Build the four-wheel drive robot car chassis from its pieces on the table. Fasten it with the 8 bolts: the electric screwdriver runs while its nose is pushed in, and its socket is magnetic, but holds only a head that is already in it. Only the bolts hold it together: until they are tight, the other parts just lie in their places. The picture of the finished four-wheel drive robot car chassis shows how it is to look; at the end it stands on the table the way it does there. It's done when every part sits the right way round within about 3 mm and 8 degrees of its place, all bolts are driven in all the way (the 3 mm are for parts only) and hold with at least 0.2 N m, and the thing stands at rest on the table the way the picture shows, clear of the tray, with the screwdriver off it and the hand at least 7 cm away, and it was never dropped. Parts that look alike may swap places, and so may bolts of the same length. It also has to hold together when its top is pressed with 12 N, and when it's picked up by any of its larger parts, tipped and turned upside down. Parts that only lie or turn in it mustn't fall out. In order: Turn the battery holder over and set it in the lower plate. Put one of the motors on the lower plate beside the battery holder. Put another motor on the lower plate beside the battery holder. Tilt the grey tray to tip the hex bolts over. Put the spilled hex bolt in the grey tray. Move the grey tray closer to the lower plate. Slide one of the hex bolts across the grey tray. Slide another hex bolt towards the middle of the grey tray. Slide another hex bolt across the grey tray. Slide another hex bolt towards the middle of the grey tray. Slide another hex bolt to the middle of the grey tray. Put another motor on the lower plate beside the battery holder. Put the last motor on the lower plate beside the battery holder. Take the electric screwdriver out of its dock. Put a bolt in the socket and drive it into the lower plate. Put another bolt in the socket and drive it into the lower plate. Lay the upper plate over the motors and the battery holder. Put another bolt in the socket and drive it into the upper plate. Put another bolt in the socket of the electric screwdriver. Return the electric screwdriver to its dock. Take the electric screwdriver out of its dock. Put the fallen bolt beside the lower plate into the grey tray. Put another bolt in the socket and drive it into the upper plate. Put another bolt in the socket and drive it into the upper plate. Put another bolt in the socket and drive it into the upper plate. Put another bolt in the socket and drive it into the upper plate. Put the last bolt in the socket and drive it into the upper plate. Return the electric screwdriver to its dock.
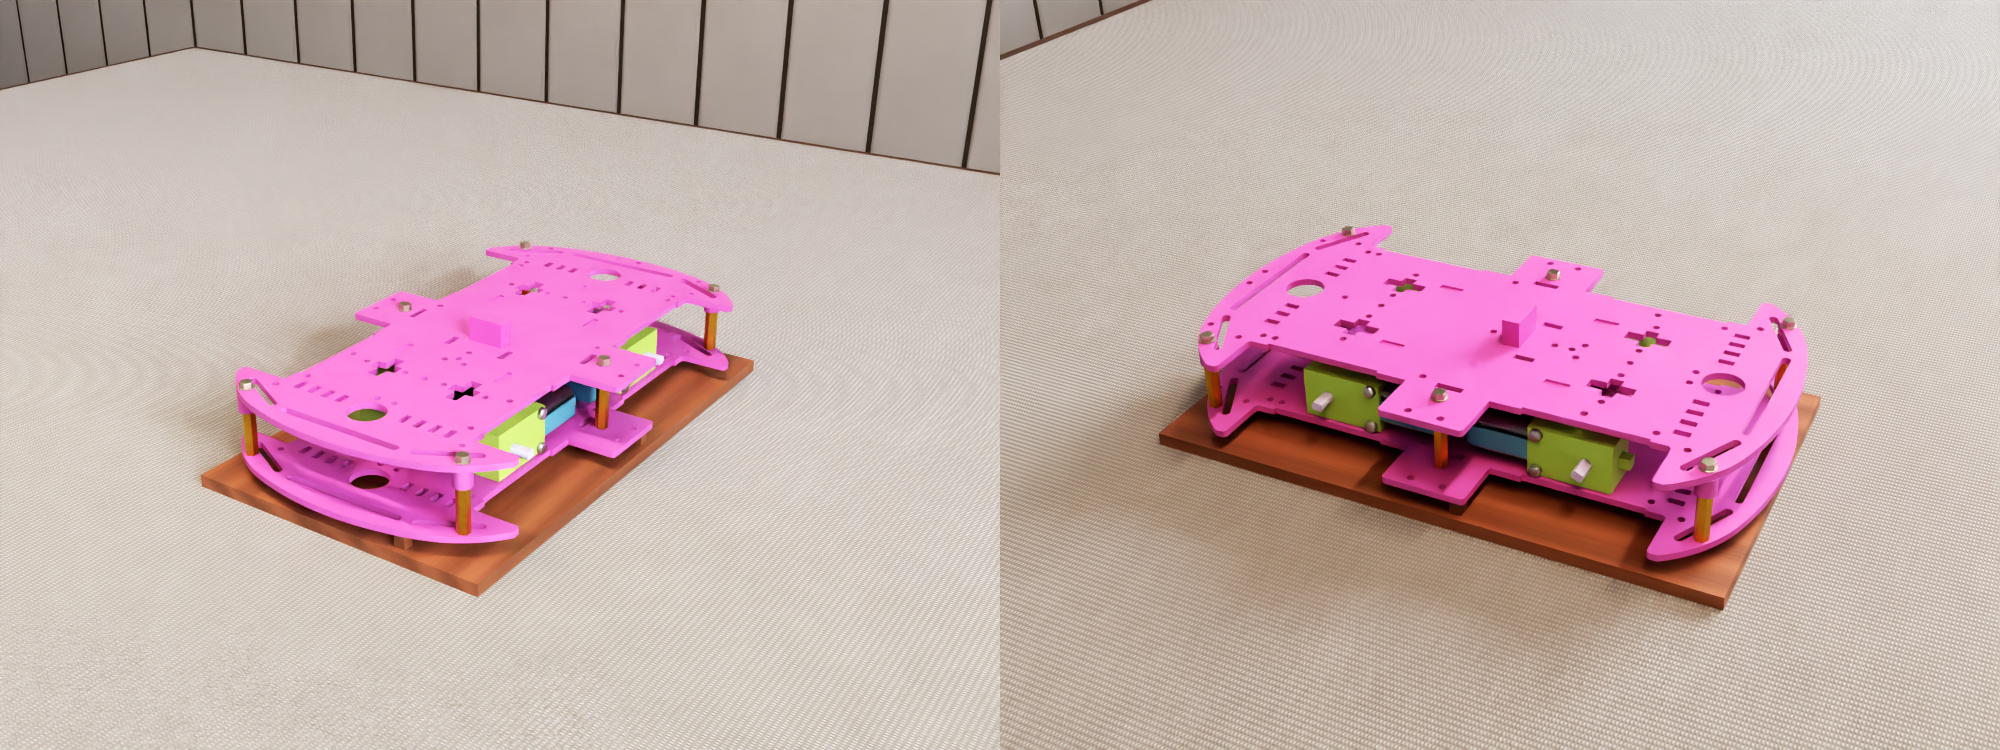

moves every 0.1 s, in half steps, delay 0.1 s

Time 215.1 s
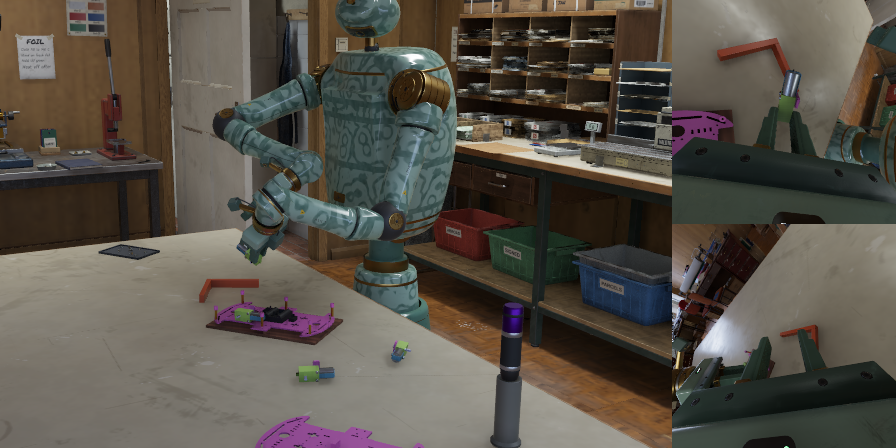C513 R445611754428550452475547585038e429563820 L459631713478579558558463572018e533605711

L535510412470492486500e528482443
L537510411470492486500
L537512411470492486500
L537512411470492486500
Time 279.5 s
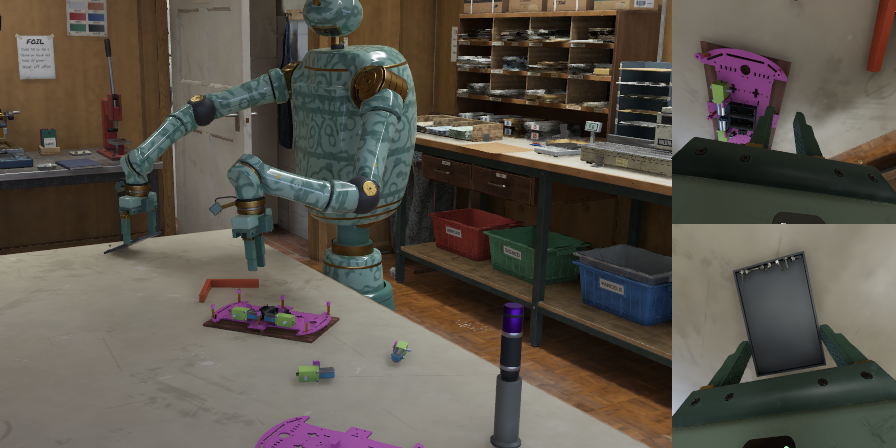C513 R362646821500600500545500589096e401558873 L458632704507600497540500592028e518595733

R508520497
R506518497
R504514499
R502512500
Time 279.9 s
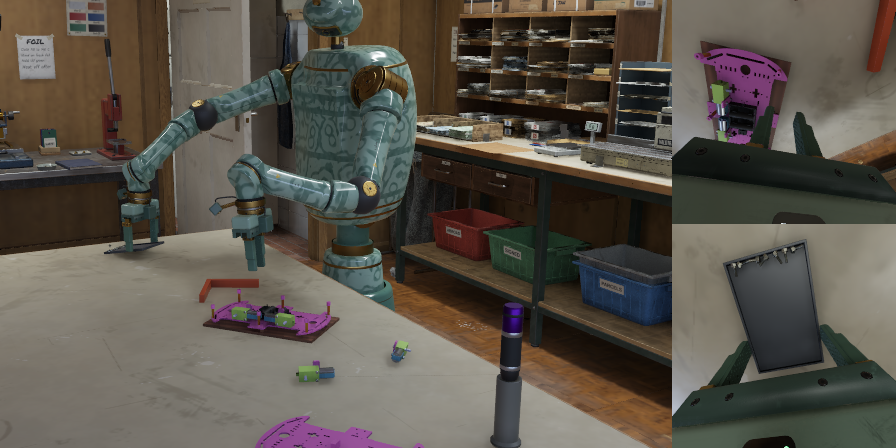C513 R363651821500600500545500589096e403562871 L458632704507600497540500592028e518595733

R500510500
R500508500
R500508502
R500506502
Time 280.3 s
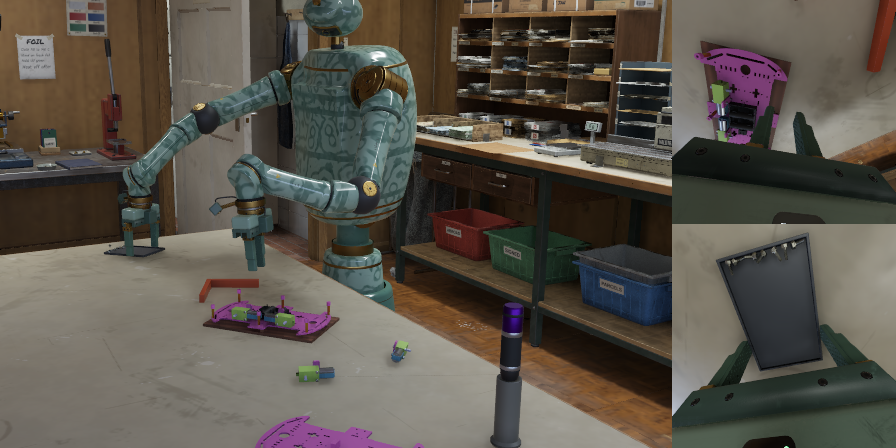C513 R364654820500600500545500589096e404564870 L458632704507600497540500592028e518595733

R500500500500500500500
hold
hold
hold
hold
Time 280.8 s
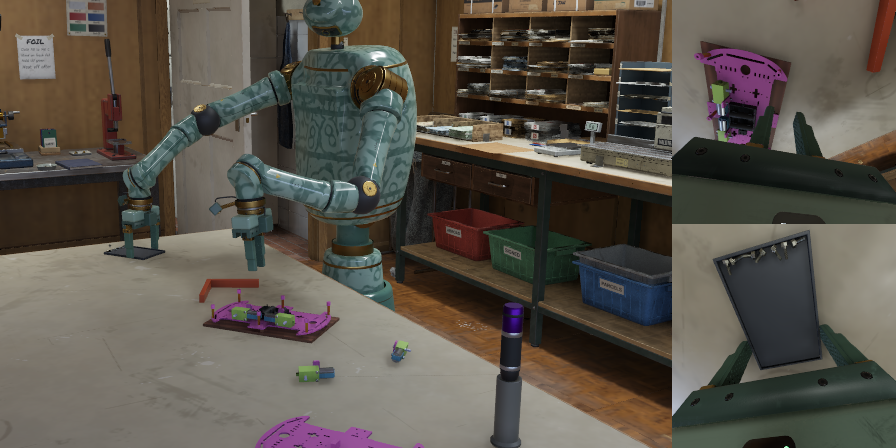C513 R364655820500600500545500589096e405564869 L458632704507600497540500592028e518595733

hold
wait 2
R502498502
R500500502
R502494500
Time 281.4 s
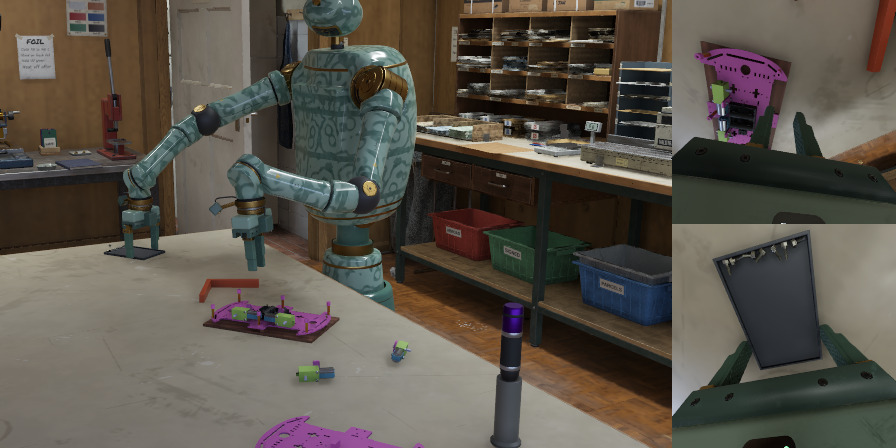C513 R364655821500600500545500589096e405565869 L458632704507600497540500592028e518595733

R500490500
R500492500
hold
hold
hold
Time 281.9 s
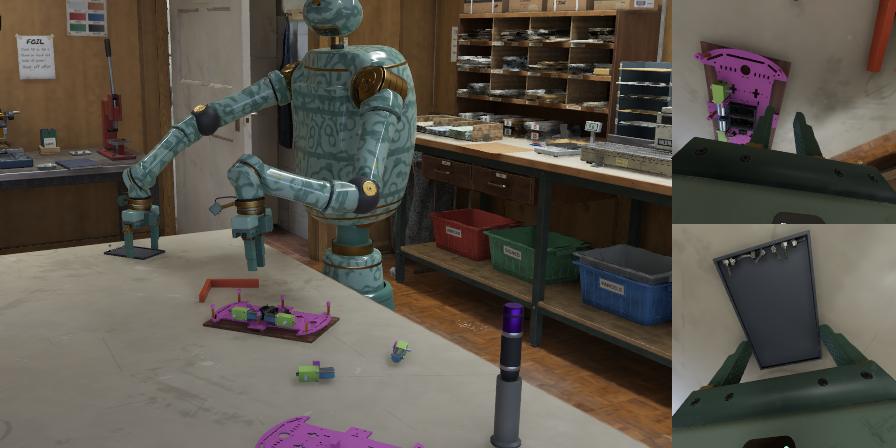C513 R364655820500600500545500589096e405565869 L458632704507600497540500592028e518595733

hold
hold
hold
hold
hold
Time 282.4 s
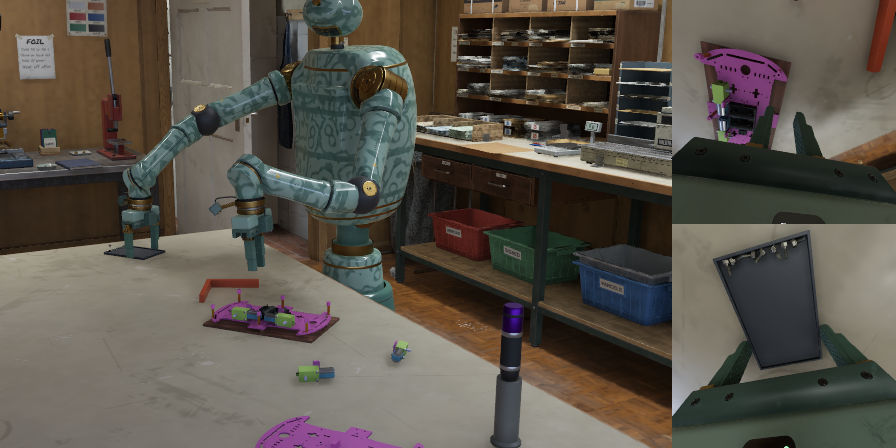C513 R364655820500600500545500589096e405565869 L458632704507600497540500592028e518595733

R500500502500500500514
hold
hold
hold
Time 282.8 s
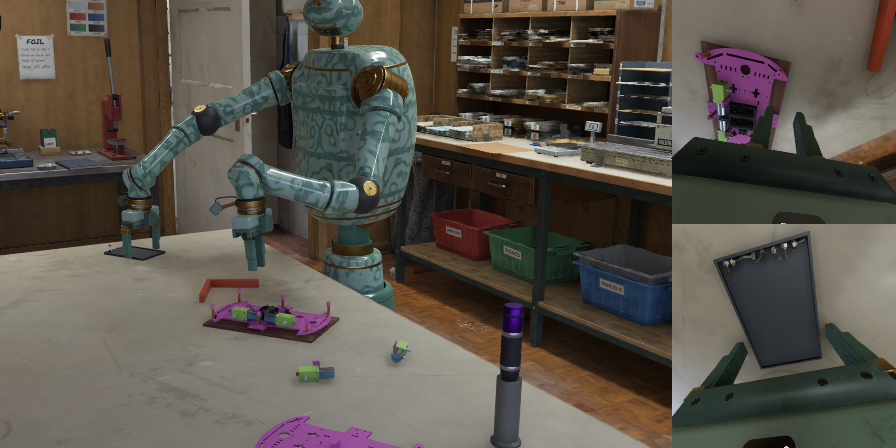C513 R363655821500600500545500589110e405565869 L458632704507600497540500592028e518595733

R502492500
R502476500
R502462502
R503454504
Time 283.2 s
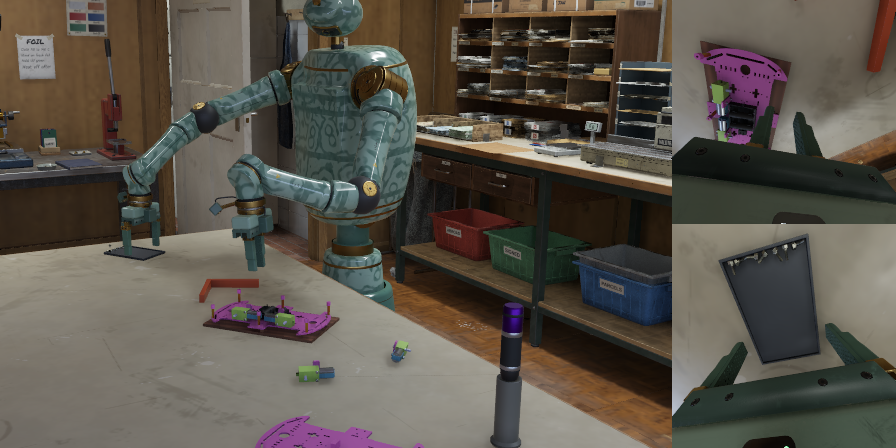C513 R364650821500600500545500589110e403561872 L458632704507600497540500592028e518595733

R500450502
R500458500
R500470500
hold
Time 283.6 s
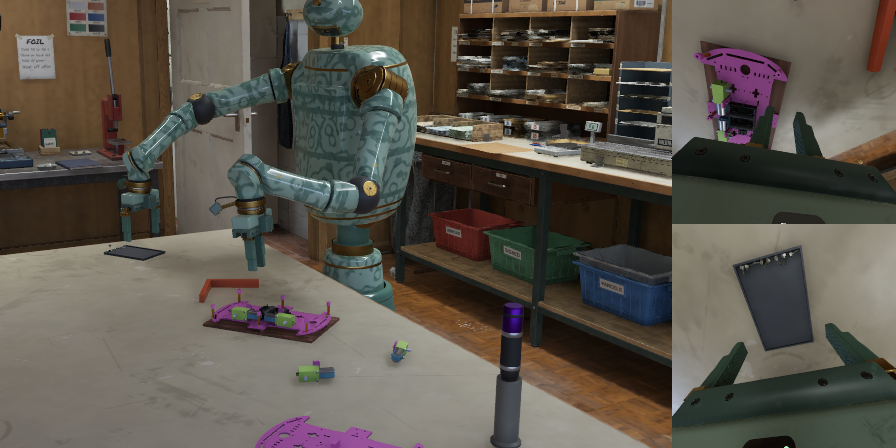C513 R364641821500600500545500589110e400556876 L458632704507600497540500592028e518595733

hold
hold
hold
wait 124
Re505520505
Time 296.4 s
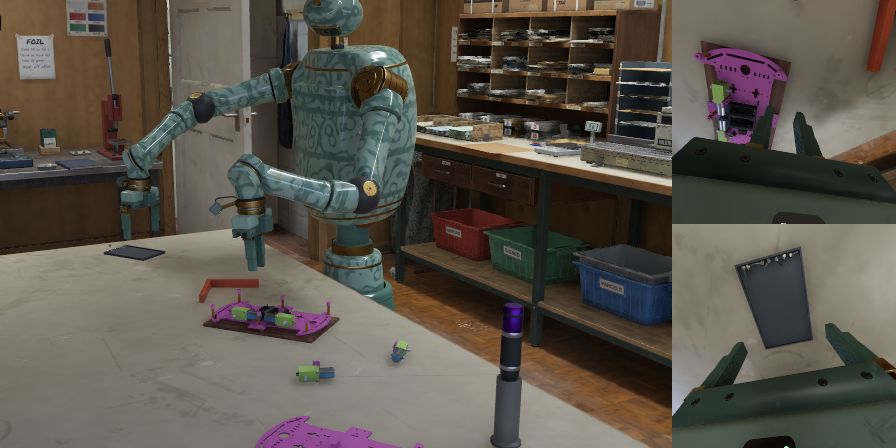C513 R363641821500600500545500589110e400556876 L458632704507600497540500592028e518595733

Re510538511
Re512542510
Re513540508
Re515540504
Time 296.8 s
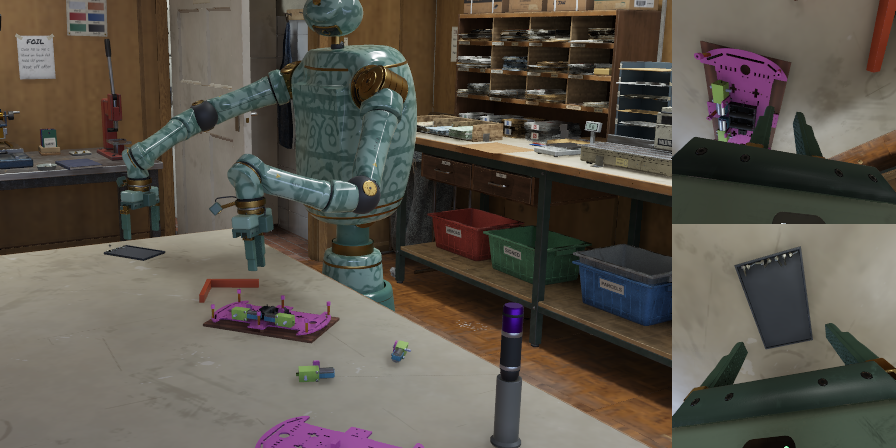C513 R363641821501600500545500589110e403564878 L458632704507600497540500592028e518595733

Re516540502
Re518542499
Re519540495
Re523538490
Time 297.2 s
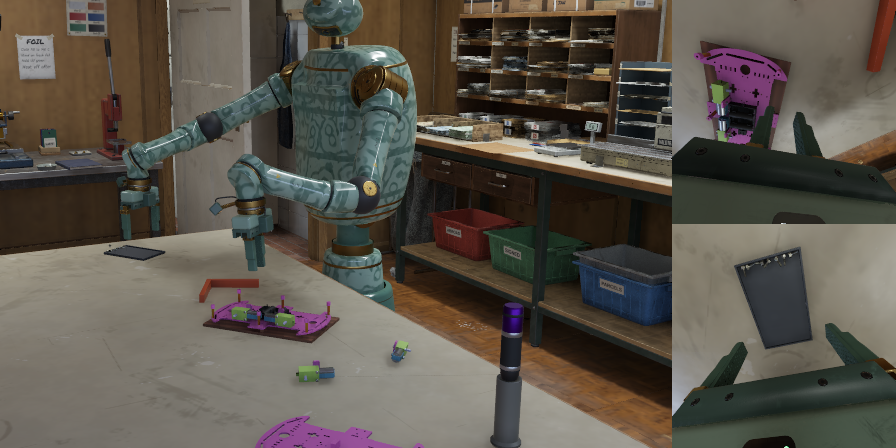C513 R363641821501600500545500589110e407573878 L458632704507600497540500592028e518595733

Re524538486
Re524536484
Re526534482
Re527532478
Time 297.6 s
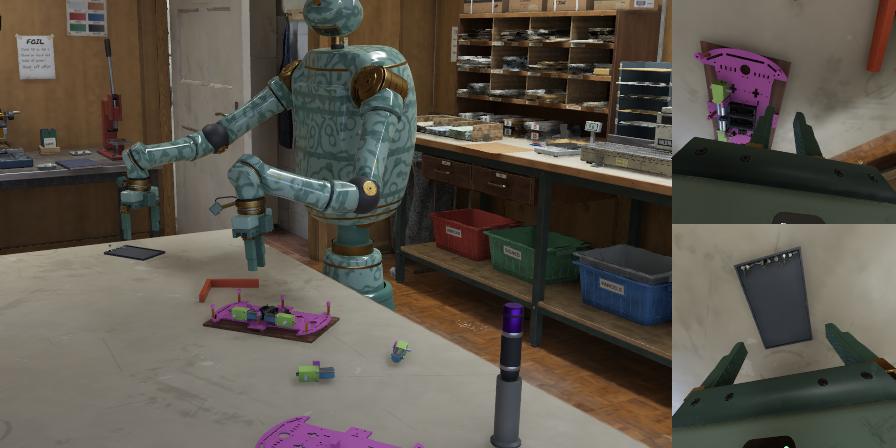C513 R364641821501600499545500589110e413581875 L458632704507600497540500592028e518595733

Re528528473
hold
hold
hold
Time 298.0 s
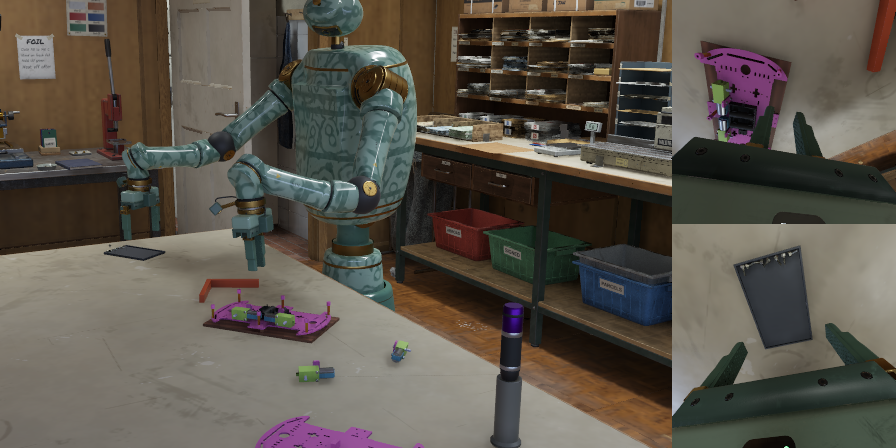C513 R364641821501600500545500589110e416585871 L458632704507600497540500592028e518595733

hold
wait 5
B500500502
B500500510
B501500523
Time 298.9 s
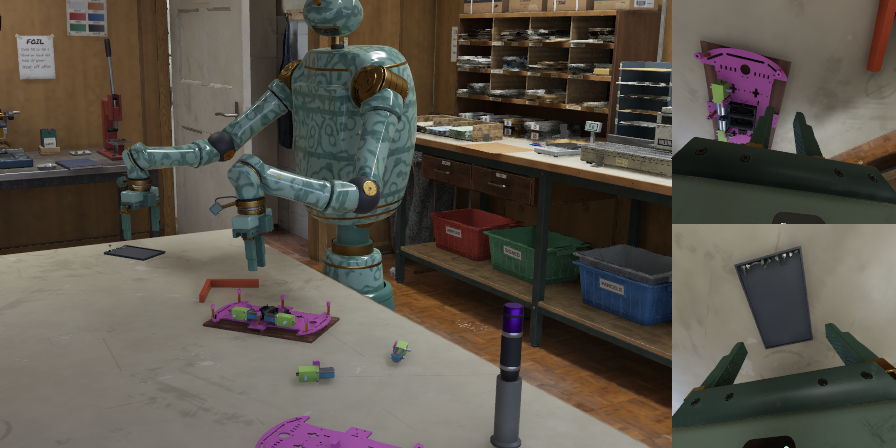C513 R364641819501600500544500590110e416585870 L460632703507600497538500592028e519595733

B501500536
B501500548
B501499559
B502499566
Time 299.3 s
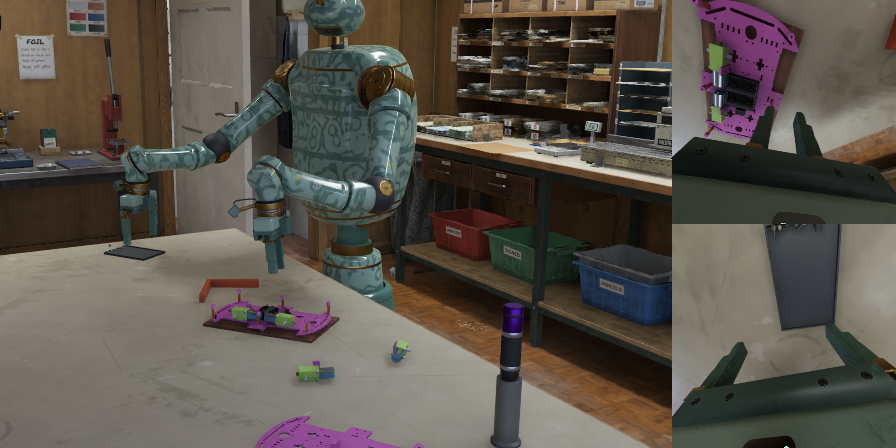C513 R368641797501600500530500595110e412585855 L480632696507600498525500597028e534595734

B502500570
B502500571
B502499569
B501499565
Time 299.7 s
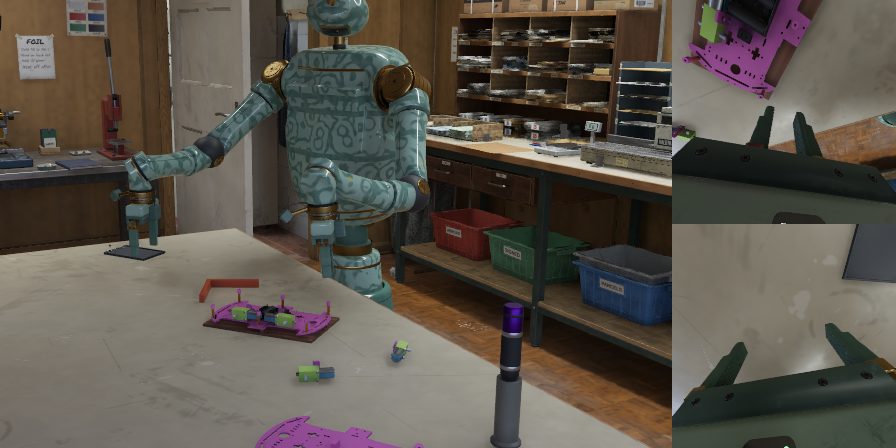C513 R379641769501600500512500599110e411585832 L508632692508600499506500600028e556595740

B501500556
B501500546
B501500534
B501500520
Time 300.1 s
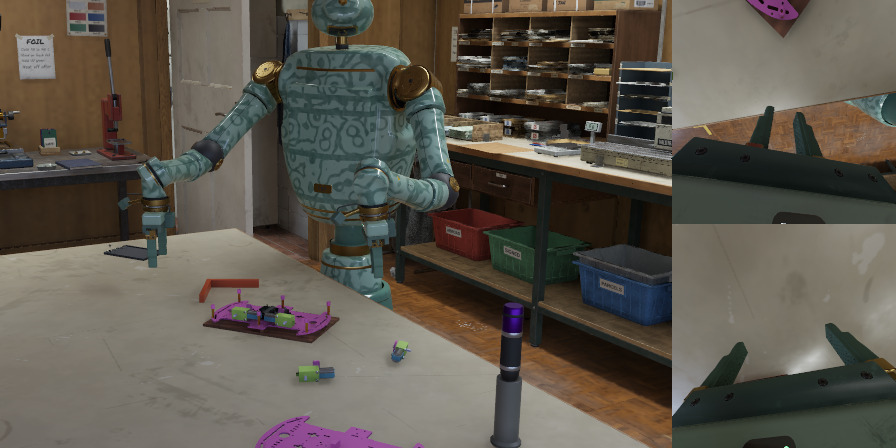C513 R393641747500600500495500600110e413585817 L533632692507600501489500599028e570595747

hold
hold
hold
hold
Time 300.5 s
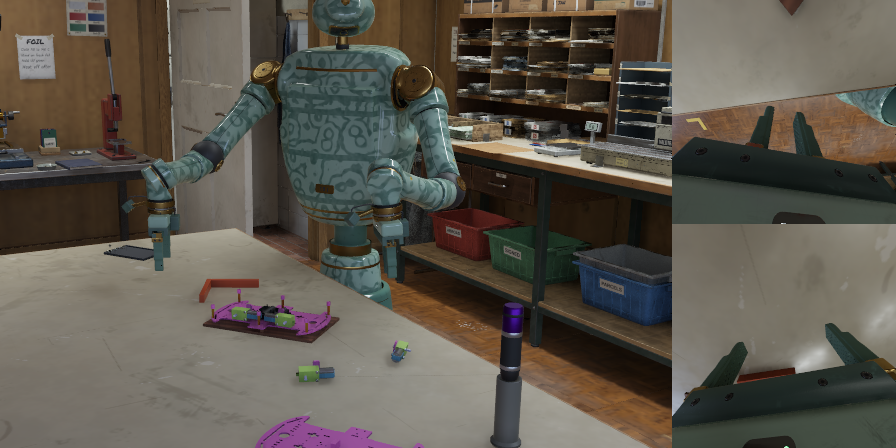C513 R394641745501600500493500600110e413585816 L534632693508600501488500599028e571595748

hold
hold
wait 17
R495500509500504500495
R482500529500512500500
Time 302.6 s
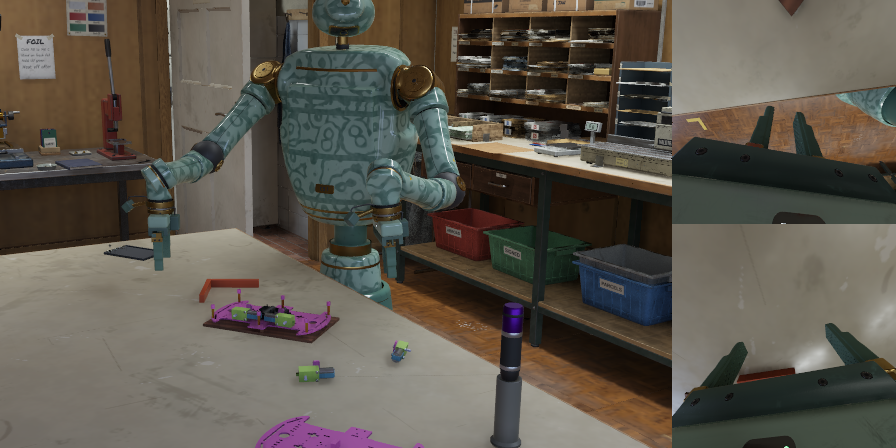C513 R394641745501600500494500600110e413585816 L534632693508600501488500599028e571595748

R469500549500520500486
R463504564500528500500
R455506574500534500491
R451506578500534498500
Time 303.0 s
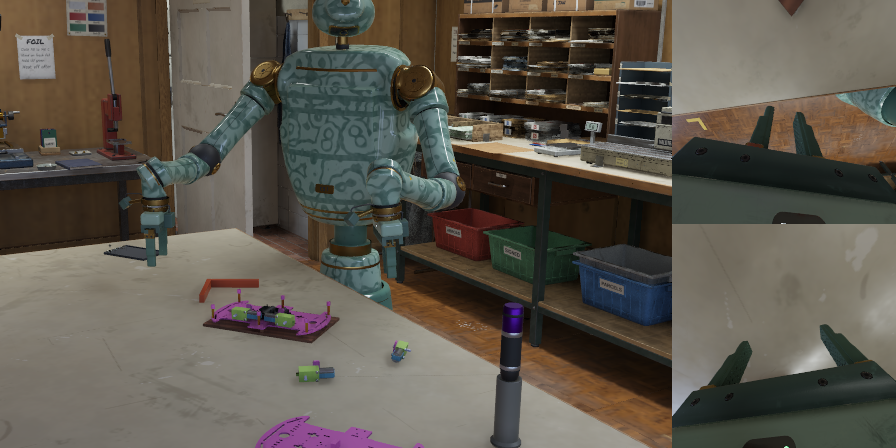C513 R386642757500600500512500599087e408590829 L534632693508600501488500599028e571595748

R450506581500534500491
R450504583502536500500
R450500585502536500491
R452502582500534500500
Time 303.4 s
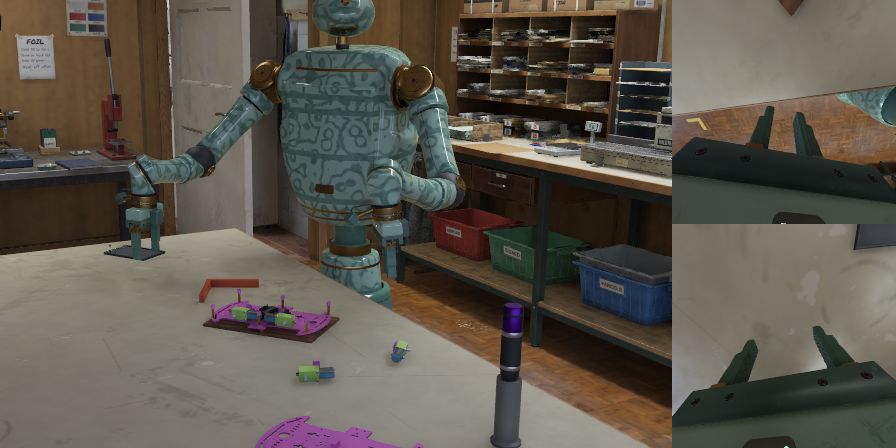C513 R374642778500600500542500591069e403592845 L534632693508600501488500599028e571595748

R454504580500536500491
R452506580500536498500
R450506583500536498492e490496556
R450504581502534500500
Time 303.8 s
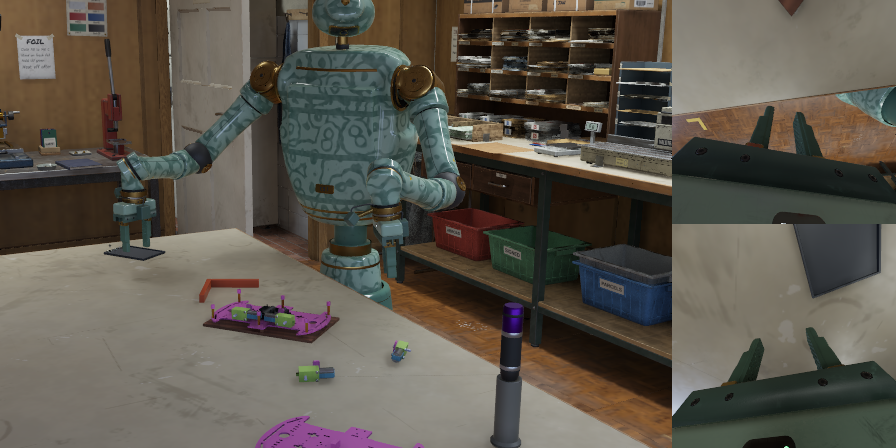C513 R364643794501600499562501578052e400591859 L534632693508600501488500599028e571595748

R450504581502534500491
R450504583500536500500
R452504584500536500491
R452504584500534500500
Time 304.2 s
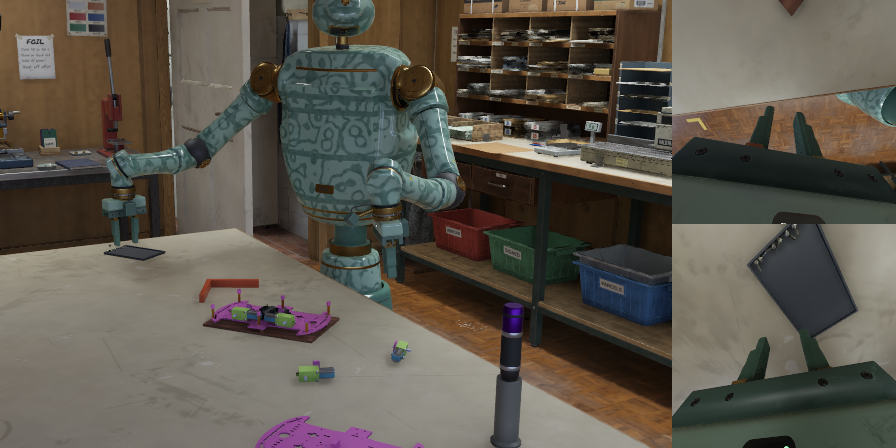C513 R351645815501600499583500555034e398588871 L534632693508600501488500599028e571595748

R452504582500534500491
R452504582502536502500e499488533
R454506582502534502492
R457506577500534500500
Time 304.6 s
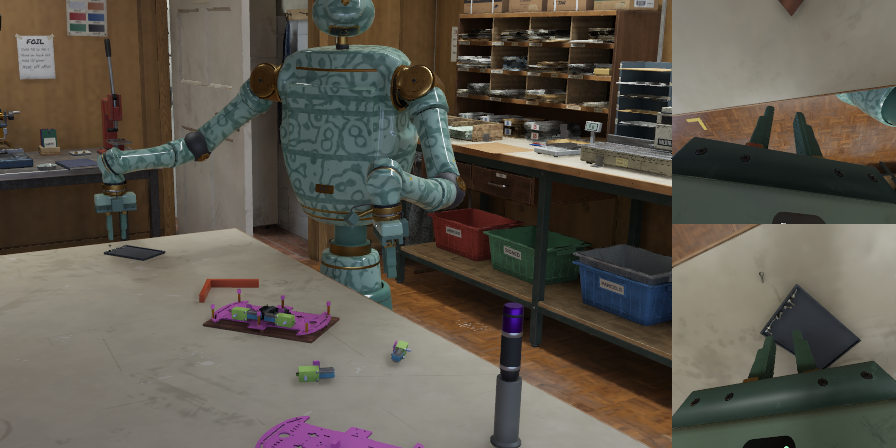C513 R341646833500600499595500531017e397585878 L534632693508600501488500599028e571595748

R460502569500530500496
R469502551500522500500
R482502531500514502500
R494502513
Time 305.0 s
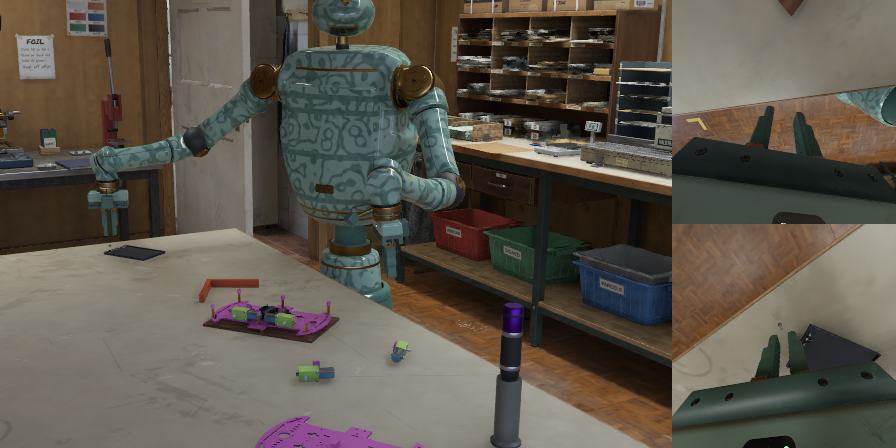C513 R334647844500600499599500514013e396582881 L534632693508600501488500599028e571595748

R498500502
hold
hold
hold
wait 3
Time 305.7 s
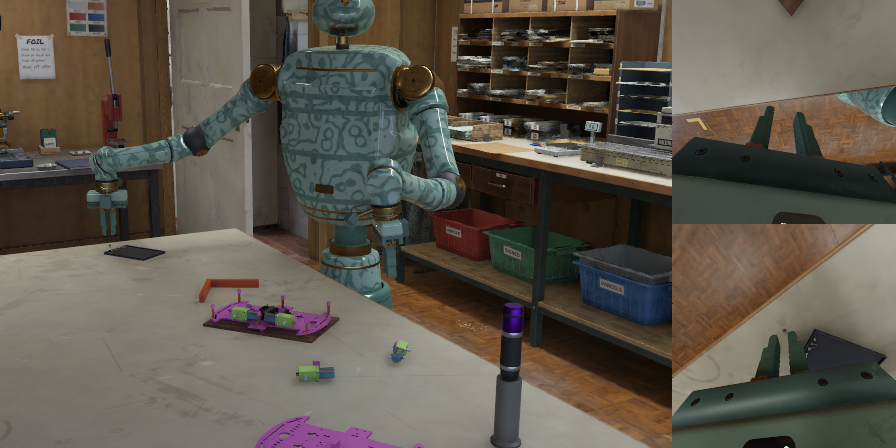C513 R334647845500600499599501513013e396582881 L534632693508600501488500599028e571595748

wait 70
R502506498500492500500
R503514493500484500500
R503516491500480500500
R501514494500482500500
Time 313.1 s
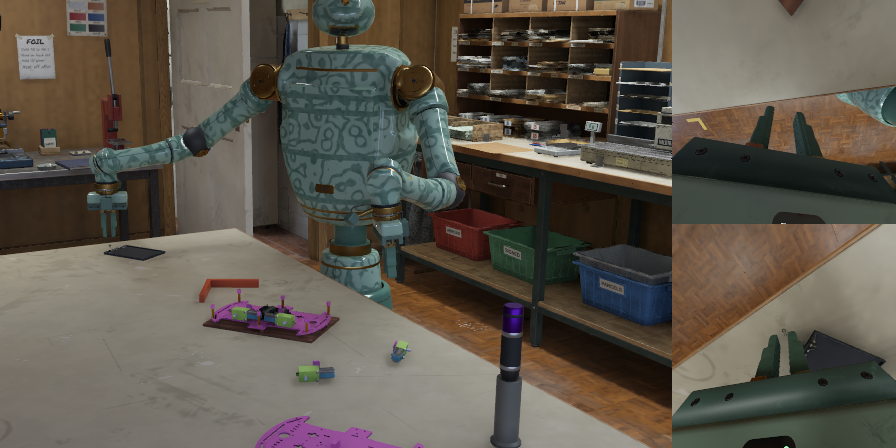C513 R334649844500600499598500521013e396583880 L534632693508600501488500599028e571595748

R502508498500490500500
hold
R500500500
hold
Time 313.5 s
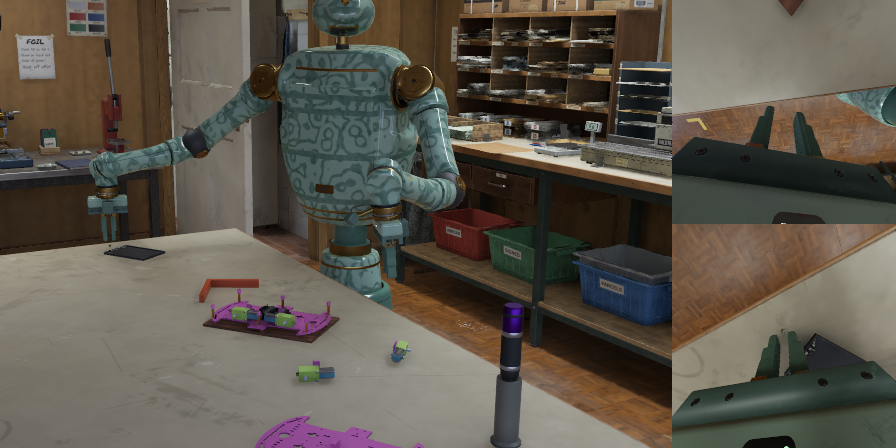C513 R334651843500600499596500527013e396583879 L534632693508600501488500599028e571595748

hold
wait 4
R500506502
R500518502
R500522500
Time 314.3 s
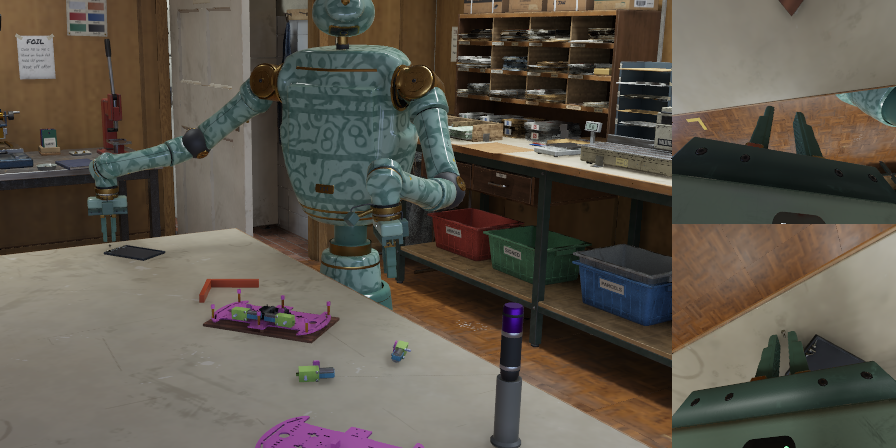C513 R334653844500600499596500527013e396584878 L534632693508600501488500599028e571595748

R500518500
R500512500
R502510500
R502508498
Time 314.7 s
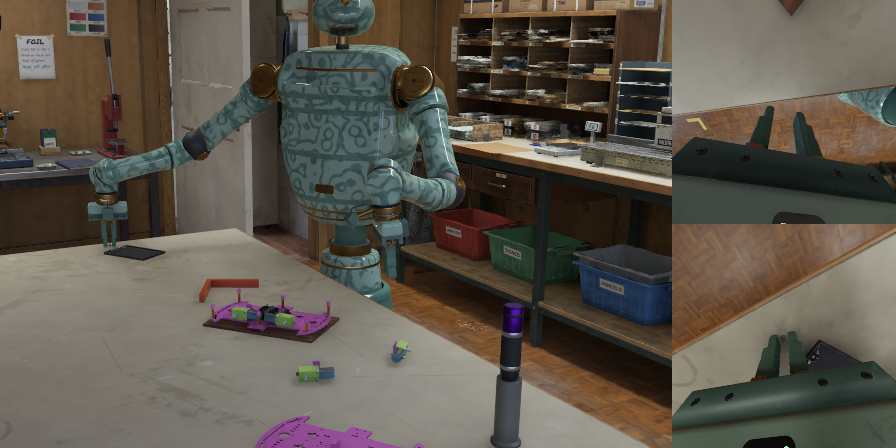C513 R334656844500600499596500527013e397585877 L534632693508600501488500599028e571595748

hold
hold
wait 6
R500502500
R500500500500500500497
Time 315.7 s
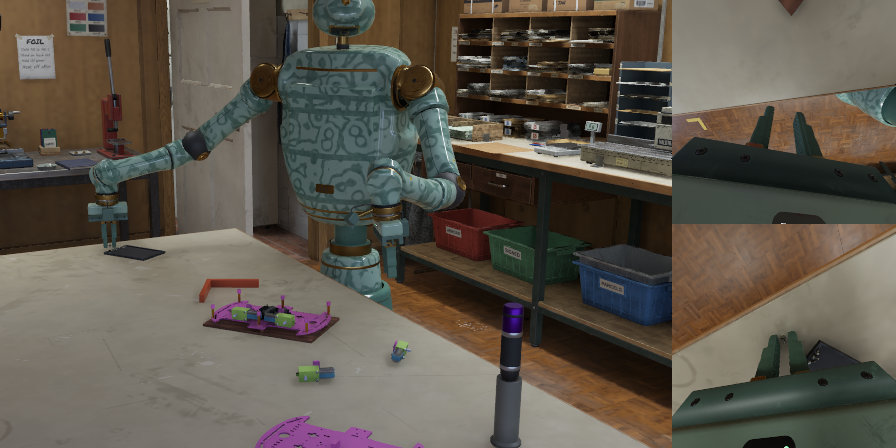C513 R334656843500600499596500527013e397585876 L534632693508600501488500599028e571595748

hold
R500498500500500500497
hold
hold
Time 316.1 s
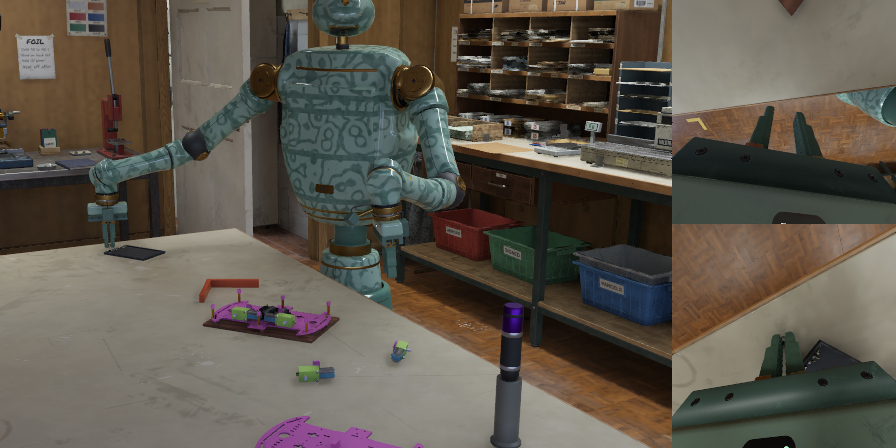C513 R334656843500600500596500527007e397585876 L534632693508600501488500599028e571595748

R500490500
R500474502500500500497
R502466502
R502466502
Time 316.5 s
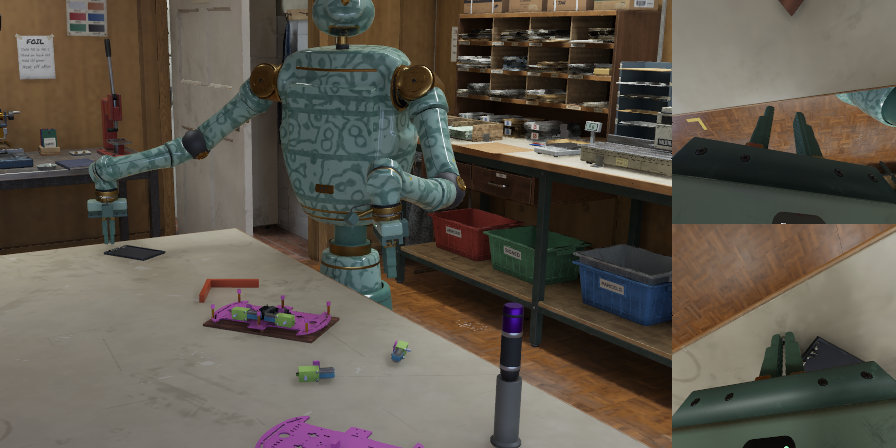C513 R334650843500600500596500527006e396583879 L534632693508600501488500599028e571595748

R500476500
R500490502
hold
hold
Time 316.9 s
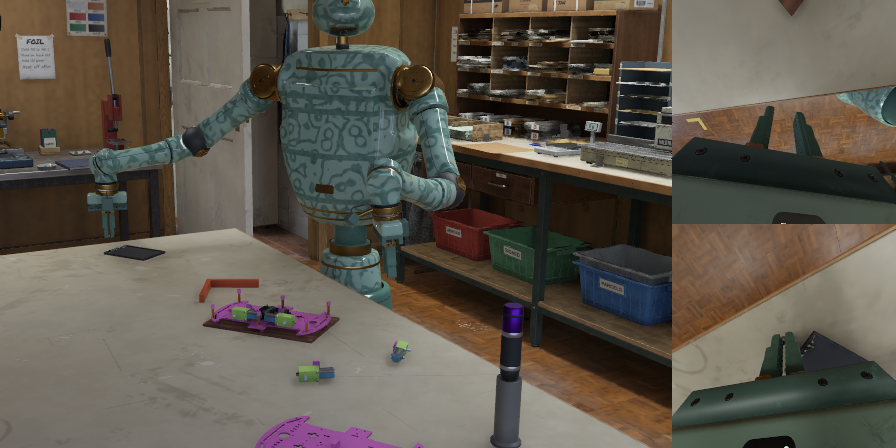C513 R334648844500600500596500527006e396582880 L534632693508600501488500599028e571595748

hold
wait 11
R508500497500504500500
R524500488500512500500
R543500479500524500500e521516517
